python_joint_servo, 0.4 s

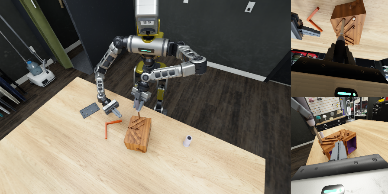R joints 27 38 -41 89 -52 31 -84, 534 -88 170, 50 86 -9, 87 -50 0, 2. L joints 108 28 -106 107 -106 63 -115, 503 39 270, 50 -18 -85, 35 94 1, 29. Torso joints 424. Base. Camera 969 240 1000, -60 -18 -78, -25 97 -3
right.servo_j([0.475, 0.672, -0.708, 1.554, -0.910, 0.534, -1.464])
right.gripper.move(0.002)
left.servo_j([1.892, 0.485, -1.849, 1.868, -1.852, 1.098, -2.003])
left.gripper.move(0.029)
torso.move(0.424)
base.move(0.000, 0.000, 0.000)

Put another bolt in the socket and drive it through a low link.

right.servo_j([0.472, 0.670, -0.705, 1.551, -0.909, 0.537, -1.469])
right.gripper.move(0.000)
left.servo_j([1.958, 0.423, -1.799, 1.789, -1.749, 1.143, -2.043])
left.gripper.move(0.020)
torso.move(0.426)
